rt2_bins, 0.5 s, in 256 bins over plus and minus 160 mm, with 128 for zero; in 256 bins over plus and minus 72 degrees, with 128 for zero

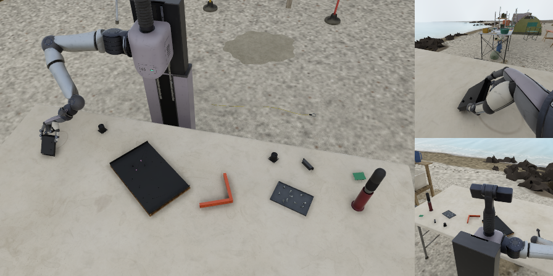R 483 -357 63, 75 0 -66, -1 -100 0, 37, tips 12 5 105, 13 71 105, 5 38 53, -9 36 47. Base. Camera 1229 541 1125, -64 -15 -76, -22 98 -1

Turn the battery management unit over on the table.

0 114 128 110 128 156 128 185 128 128 128 128 128 128 128 128 128 128 128 128 128 128 128
